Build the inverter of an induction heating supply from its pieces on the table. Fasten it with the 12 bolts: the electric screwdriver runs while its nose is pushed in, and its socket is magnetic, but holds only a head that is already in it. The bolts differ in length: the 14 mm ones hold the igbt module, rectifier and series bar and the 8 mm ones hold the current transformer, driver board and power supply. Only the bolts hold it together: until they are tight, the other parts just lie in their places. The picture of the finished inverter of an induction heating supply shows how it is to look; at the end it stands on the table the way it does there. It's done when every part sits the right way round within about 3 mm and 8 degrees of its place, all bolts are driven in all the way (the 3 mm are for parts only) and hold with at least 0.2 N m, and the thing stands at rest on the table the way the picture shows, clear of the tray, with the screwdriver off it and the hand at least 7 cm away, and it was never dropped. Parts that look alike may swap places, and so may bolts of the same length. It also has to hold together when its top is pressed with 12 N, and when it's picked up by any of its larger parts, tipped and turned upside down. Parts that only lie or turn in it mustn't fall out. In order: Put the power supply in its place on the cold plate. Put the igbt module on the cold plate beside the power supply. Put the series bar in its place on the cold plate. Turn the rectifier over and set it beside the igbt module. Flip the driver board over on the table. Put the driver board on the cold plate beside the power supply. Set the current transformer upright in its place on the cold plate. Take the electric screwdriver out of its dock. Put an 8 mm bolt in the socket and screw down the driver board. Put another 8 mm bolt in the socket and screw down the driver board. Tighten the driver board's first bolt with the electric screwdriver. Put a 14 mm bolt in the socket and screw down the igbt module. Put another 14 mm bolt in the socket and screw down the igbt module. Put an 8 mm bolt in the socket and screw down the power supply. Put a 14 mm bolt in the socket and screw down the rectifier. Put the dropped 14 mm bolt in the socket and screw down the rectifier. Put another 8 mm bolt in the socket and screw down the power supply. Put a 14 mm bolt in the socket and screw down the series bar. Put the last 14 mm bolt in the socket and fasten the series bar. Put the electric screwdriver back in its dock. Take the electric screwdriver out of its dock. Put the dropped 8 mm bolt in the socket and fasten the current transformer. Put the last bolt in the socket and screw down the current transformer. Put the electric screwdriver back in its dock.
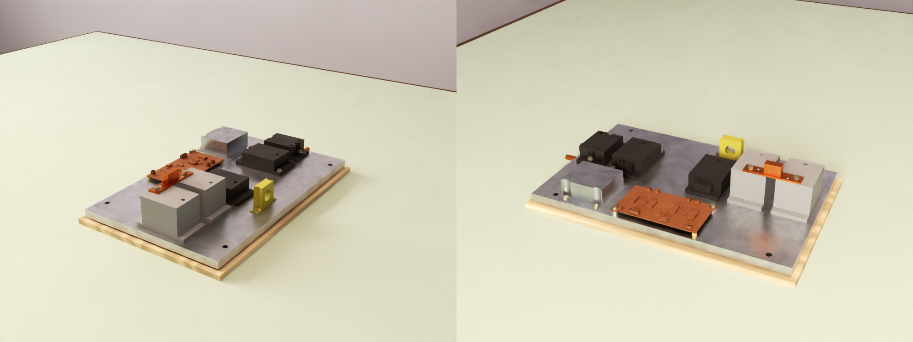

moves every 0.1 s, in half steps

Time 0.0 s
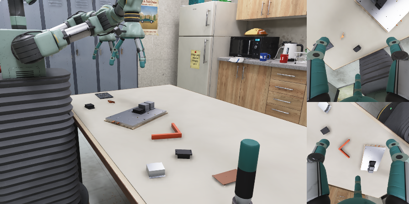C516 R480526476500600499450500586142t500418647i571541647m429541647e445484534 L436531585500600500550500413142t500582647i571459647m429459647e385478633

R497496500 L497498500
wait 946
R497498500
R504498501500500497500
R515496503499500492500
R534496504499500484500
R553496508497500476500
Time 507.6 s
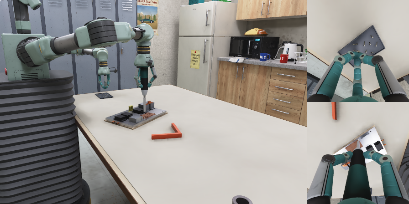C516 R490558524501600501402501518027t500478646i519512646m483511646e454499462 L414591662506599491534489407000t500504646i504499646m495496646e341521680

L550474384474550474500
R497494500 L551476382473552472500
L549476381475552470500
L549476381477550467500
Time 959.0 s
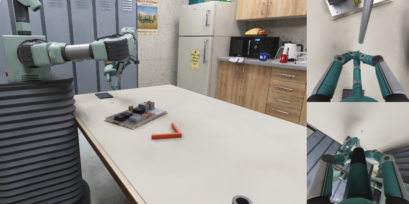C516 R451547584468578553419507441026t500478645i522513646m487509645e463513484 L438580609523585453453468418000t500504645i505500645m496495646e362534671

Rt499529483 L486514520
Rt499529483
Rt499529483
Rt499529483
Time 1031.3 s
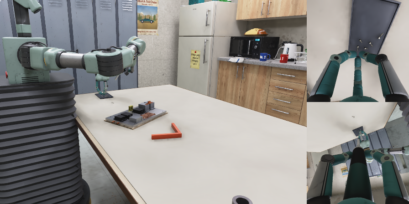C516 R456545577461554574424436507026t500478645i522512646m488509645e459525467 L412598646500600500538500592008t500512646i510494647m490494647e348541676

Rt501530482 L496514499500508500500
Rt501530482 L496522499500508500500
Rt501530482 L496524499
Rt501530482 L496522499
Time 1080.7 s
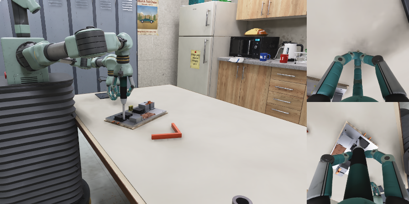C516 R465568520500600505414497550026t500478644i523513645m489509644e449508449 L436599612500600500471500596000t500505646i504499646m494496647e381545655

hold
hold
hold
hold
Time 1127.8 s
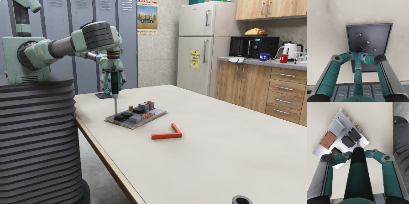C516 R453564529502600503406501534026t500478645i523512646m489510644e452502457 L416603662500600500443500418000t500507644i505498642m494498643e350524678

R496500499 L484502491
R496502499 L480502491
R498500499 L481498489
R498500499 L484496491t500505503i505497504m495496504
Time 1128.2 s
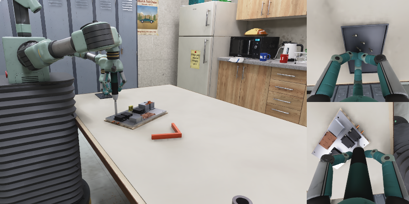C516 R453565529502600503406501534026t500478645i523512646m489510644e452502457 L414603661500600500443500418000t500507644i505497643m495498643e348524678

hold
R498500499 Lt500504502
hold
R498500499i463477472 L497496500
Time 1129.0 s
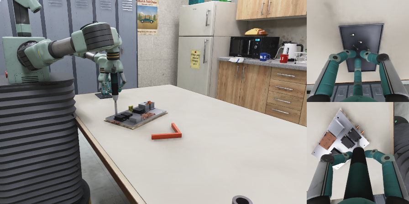C516 R453566529503600503406501534026t500478645i523512645m489510644e452502456 L413601660500600500443500418017t500517647i514492646m486492647e347523678

L500460497
L497464498
L497472498
hold
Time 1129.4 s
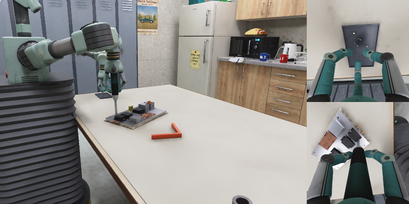C516 R453566529503600503406501534026t500478645i523512645m489510644e452502456 L413596660500600500443500418029t500523647i520489646m480489647e346520679

hold
hold
hold
hold
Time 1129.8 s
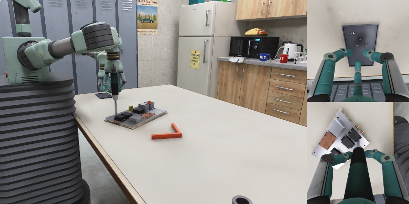C516 R453566529502600503406501534026t500478645i523512645m489510644e452502456 L413595660500600500443500418030t500523647i520489646m480489647e346519679

hold
hold
hold
hold
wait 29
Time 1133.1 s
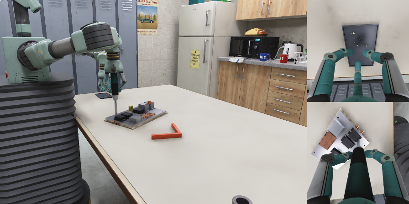C516 R453566529503600503406501534026t500478645i523512645m489510644e452502456 L413595660500600500443500418030t500523647i520489646m480489647e346519679

hold
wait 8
Ri463476472
hold
hold
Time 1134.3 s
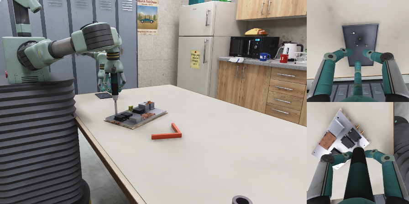C516 R453566529503600503406501534026t500478645i523512645m489510644e452502456 L413595660500600500443500418030t500523647i520489647m480489647e346519679

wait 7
Ri463477472
hold
hold
hold
hold
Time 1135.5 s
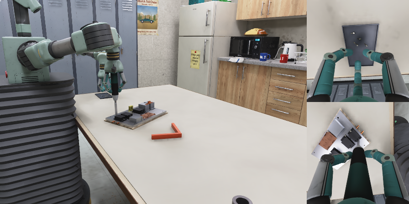C516 R453566529502600503406501534026t500478645i523512645m489510644e452502456 L413595660500600500443500418030t500523647i520489646m480489647e346519679

hold
hold
hold
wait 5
L498498499500496500500
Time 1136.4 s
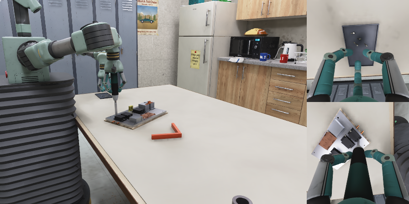C516 R453566529502600503406501534026t500478645i523512645m489510644e452502456 L413595660500600500443500418030t500523647i520489646m480489647e346519679

R498500499 L500498497500492500500
L499498494500484500500
R498502499 L500498490500472500500
R498504499 L499496487500460500500
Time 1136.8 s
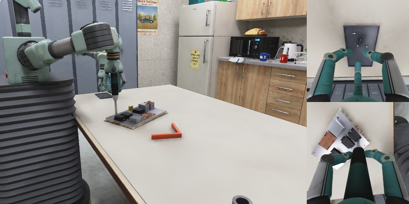C516 R453566529503600503406501534026t500478645i523512645m489510644e452503456 L413595660500600500449500414030t500523647i520489646m480489647e346520679

R498506499 L501496484500446500500
L502496480500434500500
R498506499 L504498476500426500500
L504498473500422500500
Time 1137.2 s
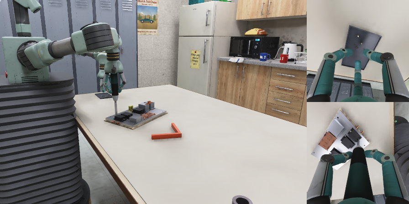C516 R453566529503600503406501534026t500478645i523512645m489510644e452503456 L413595657500600500480500402030t500523647i520489647m480489647e348521678

L504496473500422500500
R498504499 L502498477500428500500
L501498481500438500500
L500498486500450500500
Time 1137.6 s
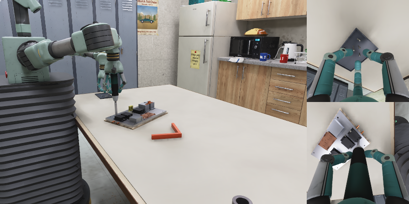C516 R453567529503600503406501534026t500478645i523512645m489510644e452503457 L414595653500600500520500402030t500523647i520489647m480489647e349523678

L501498488500464500500
L501498491500476500500
hold
hold
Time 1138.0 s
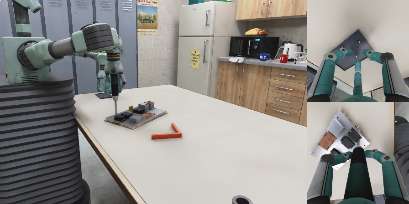C516 R453567529503600503406501534026t500478645i523512645m489510644e452503457 L414595652500600499536500407030t500523647i520489647m480489647e350524678

hold
hold
Rm529480474
hold
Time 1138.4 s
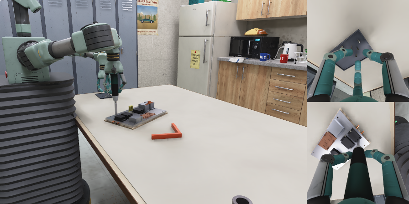C516 R453567529502600503406501534026t500478645i523512645m489510644e452503457 L414595652500600499537500407030t500523647i520489647m480489647e350524677

hold
hold
hold
hold
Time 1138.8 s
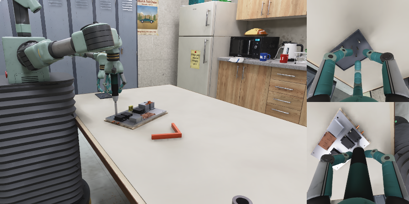C516 R453567529502600503406501534026t500478645i523512645m489510644e452503457 L414595652500600499537500407030t500523647i520489647m480489647e350524677

hold
hold
hold
hold
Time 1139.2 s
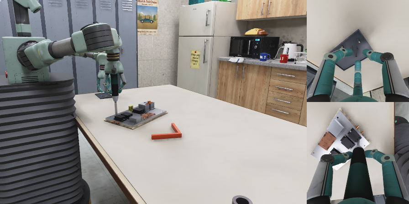C516 R453567529502600503406501534026t500478645i523512645m489510644e452503457 L414595652500600499537500407030t500523647i520489647m480489647e350524677

hold
hold
hold
hold
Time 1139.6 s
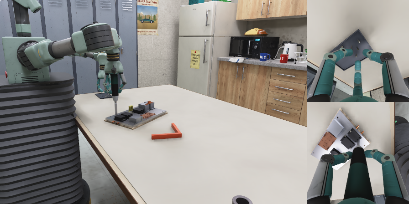C516 R453567529503600503406501534026t500478645i523512645m489510644e452503457 L414595652500600499537500407030t500523647i520489646m480489647e350524677

hold
hold
hold
hold
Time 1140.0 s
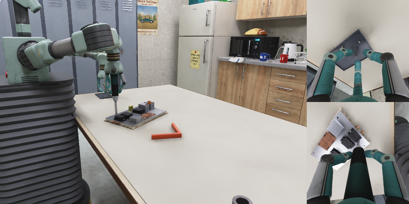C516 R453567529503600503406501534026t500478645i523512645m489510644e452503457 L414595652500600499537500407030t500523647i520489646m480489647e350524678

hold
hold
hold
hold
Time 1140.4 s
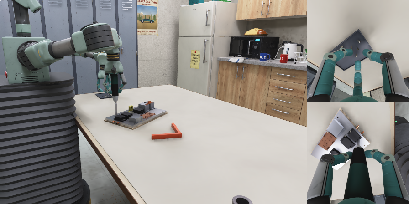C516 R453567529503600503406501534026t500478645i523512645m489510644e452503457 L414595652500600499537500407030t500523647i520489647m480489647e350524678

hold
hold
R498504499
R498516499
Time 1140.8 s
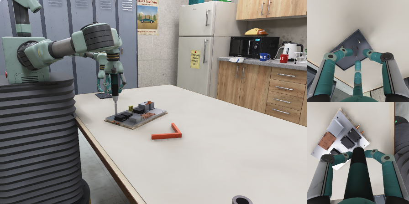C516 R453567529503600503406501534026t500478645i523512645m489510644e452503457 L414595652500600499537500407030t500523647i520489646m480489647e350524678

R498530499
R498538499
R498544496t500528484i462479473m530479473
R501546496
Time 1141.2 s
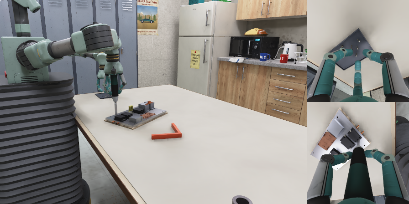C516 R453568529503600503406502534026t500478645i523512645m489510644e452504457 L414595652500600499537499407030t500523647i520489646m480489647e350524677

hold
Rm529480474
hold
R500544493
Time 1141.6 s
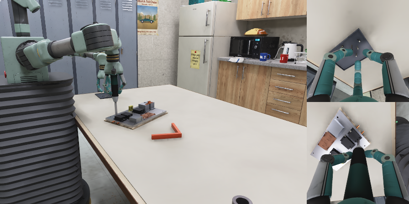C516 R453568529504600502406503534026t500478644i523513645m489510643e453504458 L414595652500600499536499407030t500523647i520489646m480489647e350525677

R500544493
hold
R500544493
hold
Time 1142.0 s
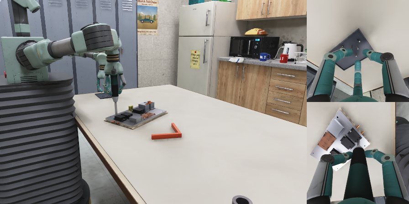C516 R453568529503600502406503534026t500478644i523513645m489510643e453504458 L414595652500600499537499407030t500523647i520489647m480489647e350525677

R500544493
hold
R500544493
hold
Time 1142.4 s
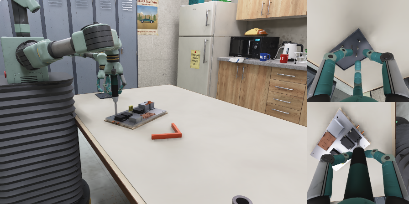C516 R453568529503600501406503534026t500478644i523513645m489510643e453504458 L414595652500600499537499407030t500523647i520489646m480489647e350525677

hold
hold
hold
hold
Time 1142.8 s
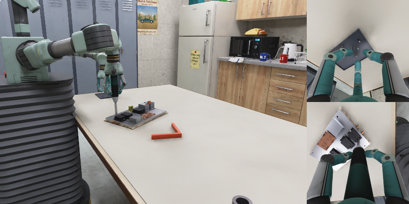C516 R453568529503600502406503534026t500478644i523513645m490510643e453504458 L414595652500600499537499407030t500523647i520489646m480489647e350525677

hold
hold
hold
hold
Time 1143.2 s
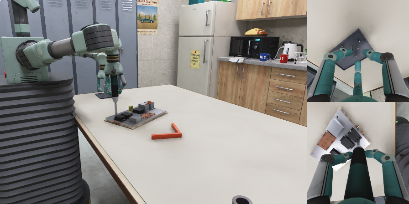C516 R453568529503600502406503534026t500478644i523513645m490510643e453504458 L414595652500600499537499407030t500523647i520489647m480489647e350525677

hold
hold
R501540491 L502498497502498501500t500494500i495503500m505503500
R500530493 L502498497502492501500t500495500i496502500m504502500
R500516493 L502498497500484500500t500493497i491505496m510505496
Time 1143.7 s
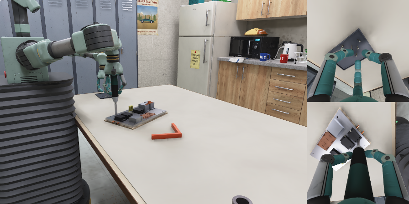C516 R453568529503600502406503534026t500478644i523513645m490510643e453504458 L414595652500600500538500407023t500519647i517491647m483490647e350524677

R500494493e493494493 L502498497500470500500t500486493i482510490m519511490
R499472494 L501500498501454498500t500480489i475514483m525515483
R498448496 L501498498501438498500i481511487m519511487
R495434497 L498498499501424498500t500489494i485508490
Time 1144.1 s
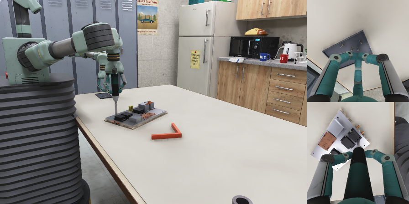C516 R454566529502600502406501534026t500478645i523513645m489510644e452502457 L415595652500600500556500417000t500508642i506498640m495498641e350526678

R494430501m530480473 L496498499500414497500t500489494
R493446500 L496500499500410497500
L499502502501406496500i485508490
L500502500500404497500t500488494
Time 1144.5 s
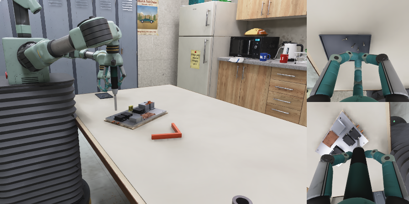C516 R453558529502600503406501534026t500478645i523513645m489510644e450498456 L415595652501600500585499447000t500508642i506498641m495498641e349529678

L500502500500404497500m516508489
L500500500500404497500i484508489
R497494500 L500500500500404497500t500488493m516509489
L500500500498404496500m517509489
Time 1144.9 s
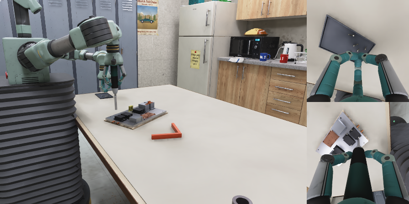C516 R453557529502600503406501534026t500478645i523513645m489510644e450498457 L415596652502600501600498497000t500507643i505497641m495497642e348532678

Ri463478473 L498502499498404496500t500487493i483509489m517509488
L498500499498404496500
Rm531480473 L497502500498404496500t500487492i483509488m517510487
L500500500498404496500
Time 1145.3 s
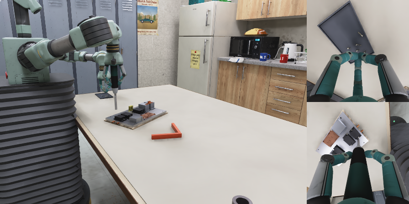C516 R453557529502600503406501534026t500478645i523513645m489510644e450498457 L415596652504600502584496554000t500507643i505498642m495497642e348536677

L500500500498404496500t500487492i483509488m517509488
L500500500496404495500t500488493i484509489m516509489
L500500500496404495500
L500500500497404493500i485508489
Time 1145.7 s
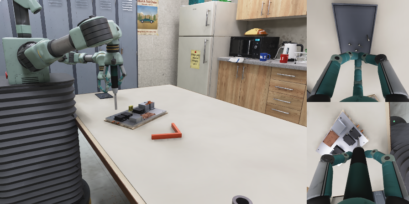C516 R453557529502600503406501534026t500478645i523513645m489510644e450498457 L415597652505600502546495589000t500507643i505498642m495497643e347540677

Rm531481473 L500500500496404495500t500488494i485508490m515508490
L498502499496406495500t500489494i486507491
L500500500495406494500m514507491
L498502499495406494500t500490495i487507492m513507492
